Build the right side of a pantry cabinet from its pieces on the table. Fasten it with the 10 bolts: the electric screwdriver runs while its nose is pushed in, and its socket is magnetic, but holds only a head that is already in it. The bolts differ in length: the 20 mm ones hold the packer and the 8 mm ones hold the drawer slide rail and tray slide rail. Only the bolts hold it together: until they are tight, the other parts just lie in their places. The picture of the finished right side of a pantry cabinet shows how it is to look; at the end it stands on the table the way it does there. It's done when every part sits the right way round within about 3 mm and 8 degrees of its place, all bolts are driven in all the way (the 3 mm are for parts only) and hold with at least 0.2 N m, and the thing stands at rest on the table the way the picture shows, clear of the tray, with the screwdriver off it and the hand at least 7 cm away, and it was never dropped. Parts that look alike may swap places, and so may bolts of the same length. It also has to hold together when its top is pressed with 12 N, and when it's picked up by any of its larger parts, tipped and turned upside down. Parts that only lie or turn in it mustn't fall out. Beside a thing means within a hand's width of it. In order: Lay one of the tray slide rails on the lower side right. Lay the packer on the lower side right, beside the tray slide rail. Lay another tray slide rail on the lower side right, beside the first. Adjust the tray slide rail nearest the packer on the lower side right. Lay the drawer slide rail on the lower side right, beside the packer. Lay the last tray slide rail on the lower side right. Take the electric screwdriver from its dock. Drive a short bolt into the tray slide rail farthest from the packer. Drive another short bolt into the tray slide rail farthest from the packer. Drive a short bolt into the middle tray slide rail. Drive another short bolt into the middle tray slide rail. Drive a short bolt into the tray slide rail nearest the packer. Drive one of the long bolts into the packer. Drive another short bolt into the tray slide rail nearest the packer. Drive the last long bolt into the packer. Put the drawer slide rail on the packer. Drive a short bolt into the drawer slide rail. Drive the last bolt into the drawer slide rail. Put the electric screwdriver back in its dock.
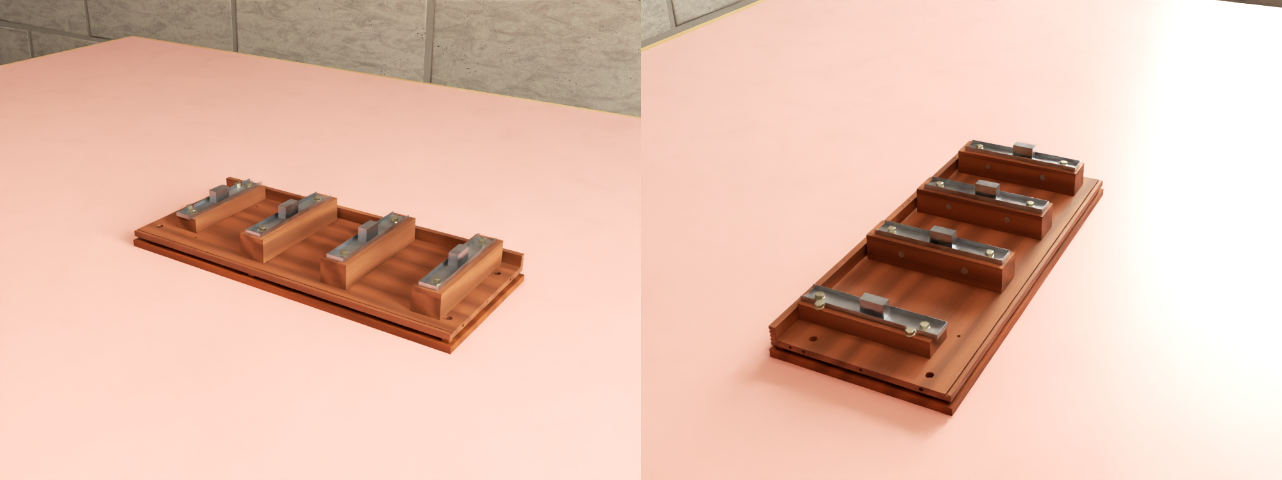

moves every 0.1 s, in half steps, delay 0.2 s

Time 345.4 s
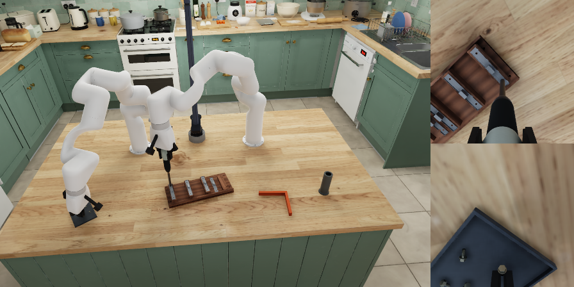C536 R348745465479598506475501403002e387630547 L442702503500600500410500543034e519627576

R548440522510484471500
R563456528513478459500 L500510500
R573470529514474451500
R575482530513472447500
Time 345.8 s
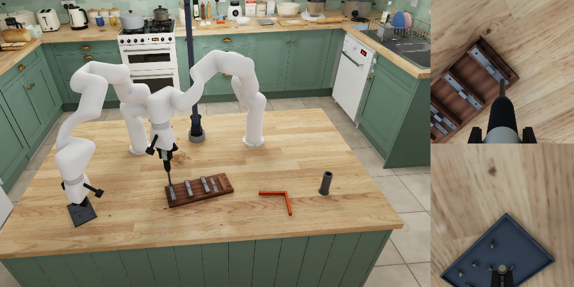C536 R357733469498599511487510401002e384625554 L442702503500600500410500543034e519627576

R581490530511472445500
R576496534507474442500 L502510500
R578500534505474442500
R580500534503474440500
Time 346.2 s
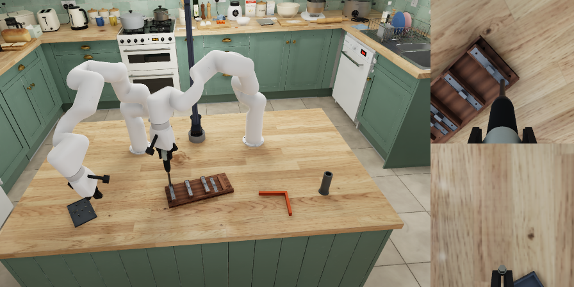C536 R372730475530593520511517402002e381625555 L441702503500600500410500543034e519627576

R582500534501476442500
R579500532499480445500
R575500530496484451500
R563506526497488461500
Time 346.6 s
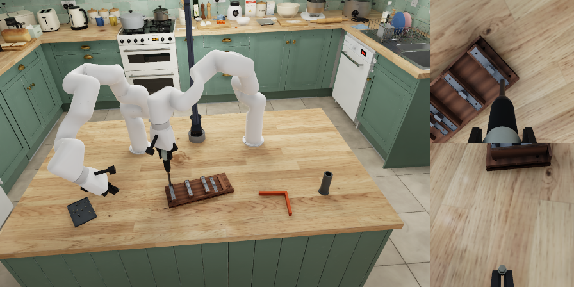C536 R388730482559576528533509406002e377627552 L441702503500600500410500543034e519627576

R552510521498492471500
R538516515498496482500
R529520512
R525518511
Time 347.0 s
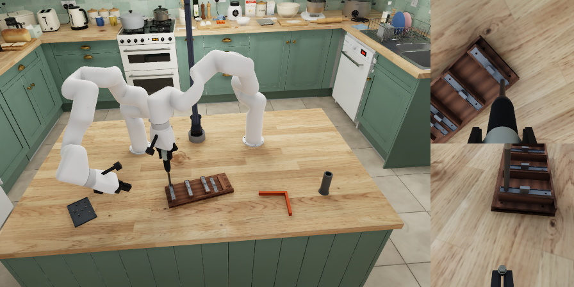C536 R400732487572562531541499409002e376629549 L441702503500600500410500543034e519627576

R525514509
R517508508
hold
hold
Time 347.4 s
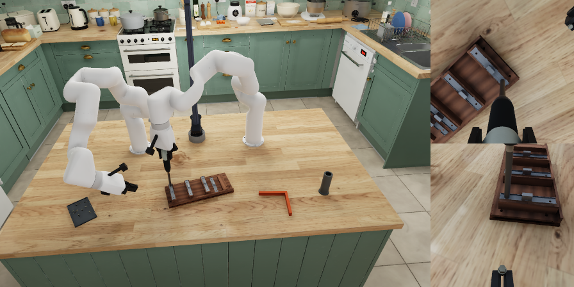C536 R404735489572562531541499409002e377629549 L441702503500600500410500543034e519627576

hold
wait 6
L502506498500494500500
L509502495501490504500
L519502490505492511500
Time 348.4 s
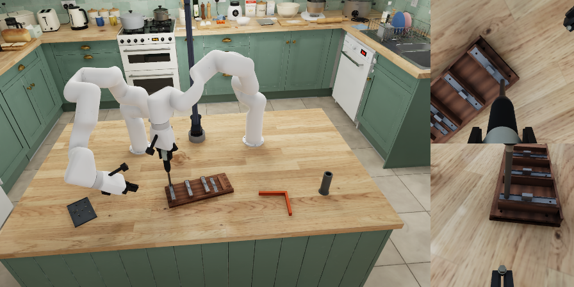C536 R404735489572562531540499409002e377628549 L441702503500600500410500543034e519627576

L530504484508498517500
L541508481509500521500
L545510477511500526500
L547514476511498526500
